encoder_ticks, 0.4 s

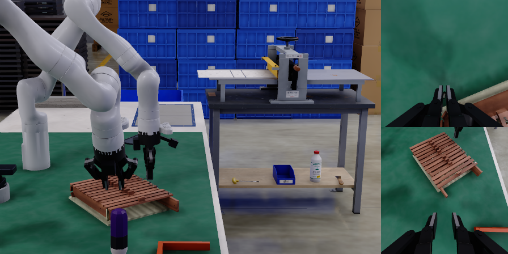R joints -61 38 -59 112 3 50 95, 415 -317 171, 0 50 -87, 100 0 0, 28. L joints 41 43 24 102 -25 41 -11, 485 132 45, 0 0 -100, 14 -99 0, 6. Camera 585 -1731 669, 2 97 -24, 100 -2 0
1349,2481,1374,3326,2083,2618,3132,28,2511,2535,2326,3206,1759,2517,1925,6

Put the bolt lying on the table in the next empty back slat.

1349,2481,1374,3326,2083,2618,3132,28,2505,2538,2329,3189,1762,2530,1926,0
